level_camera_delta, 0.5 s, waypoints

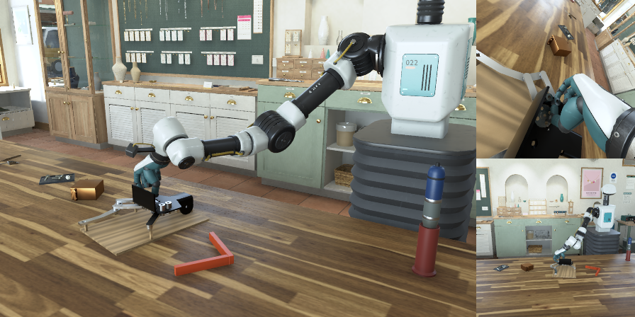R -254 420 1100, 0 100 0, -69 0 72, 5, tips 17 32 107, 19 59 108, 6 45 64, -10 42 58, -21 41 52. Base. Camera 474, 0 27 96, 100 0 0

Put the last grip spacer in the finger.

R501504499500500500495t501501498i501495497m500500500r500499500l501499501 B500500500
